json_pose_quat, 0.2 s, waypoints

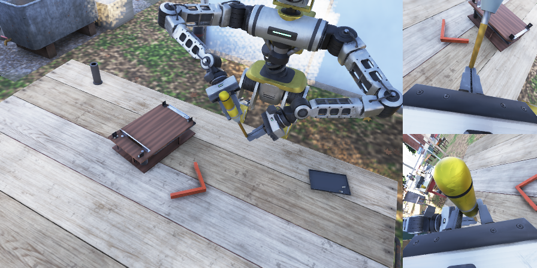R 502 -30 257, 51 71 -49, 51 -71 -49, 33. L 460 37 140, 37 -64 -67, -86 -50 0, 1. Base. Camera 1273 182 921, -66 -28 -70, -44 90 6
{"right": {"position": [0.502, -0.030, 0.257], "rotation": [0.352, -0.851, -0.148, -0.362], "gripper": 0.033}, "left": {"position": [0.460, 0.037, 0.140], "rotation": [0.201, 0.791, -0.457, 0.353], "gripper": 0.001}, "base": [0.000, 0.000, 0.000]}

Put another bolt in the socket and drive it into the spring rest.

{"right": {"position": [0.501, -0.029, 0.257], "rotation": [0.354, -0.850, -0.148, -0.360], "gripper": 0.024}, "left": {"position": [0.461, 0.036, 0.141], "rotation": [0.201, 0.791, -0.457, 0.354], "gripper": 0.008}}
